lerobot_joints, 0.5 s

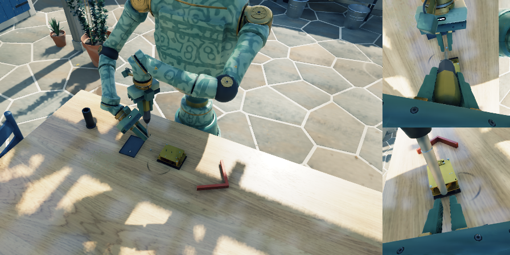R joints 23 36 -47 92 106 -57 124, 400 -74 88, 8 83 -56, 100 -10 0, 14. L joints 74 2 -77 91 114 -126 13, 402 -56 257, 1 -1 -100, -90 44 -1, 31. Torso joints 399. Base. Camera 1056 404 983, -64 -26 -72, -41 91 3
{"right_j1.pos": 23.1, "right_j2.pos": 35.7, "right_j3.pos": -47.1, "right_j4.pos": 91.9, "right_j5.pos": 106.0, "right_j6.pos": -57.1, "right_j7.pos": 124.3, "right_grip.pos": 13, "left_j1.pos": 74.3, "left_j2.pos": 2.2, "left_j3.pos": -77.2, "left_j4.pos": 90.8, "left_j5.pos": 113.8, "left_j6.pos": -126.4, "left_j7.pos": 12.7, "left_grip.pos": 28, "t1.pos": 398.7, "forward.pos": 0.0, "left.pos": 0.0, "turn_left.pos": 0.0}

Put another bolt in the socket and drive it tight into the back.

{"right_j1.pos": 22.7, "right_j2.pos": 35.2, "right_j3.pos": -46.2, "right_j4.pos": 91.3, "right_j5.pos": 110.2, "right_j6.pos": -58.6, "right_j7.pos": 121.0, "right_grip.pos": 18, "left_j1.pos": 71.7, "left_j2.pos": 10.2, "left_j3.pos": -73.4, "left_j4.pos": 96.5, "left_j5.pos": 112.3, "left_j6.pos": -124.0, "left_j7.pos": 17.2, "left_grip.pos": 0, "t1.pos": 398.9, "forward.pos": 0.0, "left.pos": 0.2, "turn_left.pos": 0.0}
